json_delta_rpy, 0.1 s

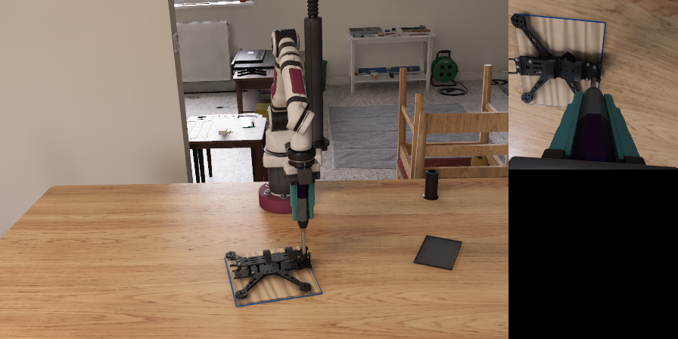R 409 64 165, 1 0 -100, -25 97 0, 28. Camera 1703 94 830, -92 -10 -38, -9 99 -6

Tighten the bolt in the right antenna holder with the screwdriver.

{"arm": {"position": {"x": 0.0, "y": -0.2, "z": -1.3}, "grip": 0.00}}
